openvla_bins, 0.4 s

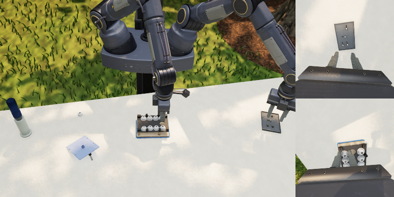R 64 76 1174, -1 72 70, -2 70 -72, 21. L 530 74 1128, 0 72 70, 90 31 -32, 40. Base. Camera 920, 0 -72 -69

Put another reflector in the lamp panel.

128 129 130 128 128 128 41 128 128 128 128 128 128 92 128 128 128
